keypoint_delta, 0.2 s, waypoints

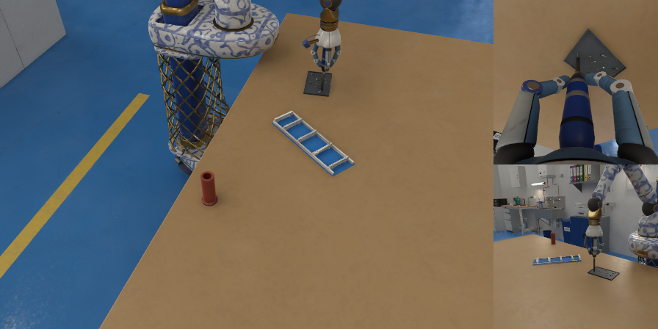R 278 936 1442, 6 100 0, 5 -1 100, 20, tips 0 -18 145, 20 12 146, -12 7 146. Base. Camera 1056, -1 71 71, 100 1 0

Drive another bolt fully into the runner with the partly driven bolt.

R493500501501500504499500496t501527483i464476469m531485476 B500500500
